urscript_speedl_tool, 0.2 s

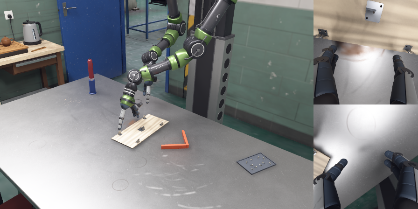R -46 775 1591, -9 100 -4, -10 3 99, 88, tips 0 -53 146, 12 52 147, -12 52 147. L -139 802 1356, 0 100 0, -51 0 -86, 126, tips 0 76 146, 12 -74 147, -12 -74 146. Base. Camera 836, 1 46 89, 100 -2 0

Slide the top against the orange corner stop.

speedl(in_tool([0.000, 0.000, 0.000, 0.00, 0.00, 0.00]), a=5) # right
rq_move(78) # right
set_thumb([0.000, 0.000, 0.000]) # right
set_index([0.000, 0.000, 0.000]) # right
set_middle([0.000, 0.000, 0.000]) # right
speedl(in_tool([0.003, 0.000, 0.024, 0.00, 0.00, 0.00]), a=5) # left
rq_move(0) # left
set_thumb([0.000, 0.000, 0.000]) # left
set_index([0.000, 0.000, 0.000]) # left
set_middle([0.000, 0.000, 0.000]) # left
set_base([0.000, 0.000, 0.00])
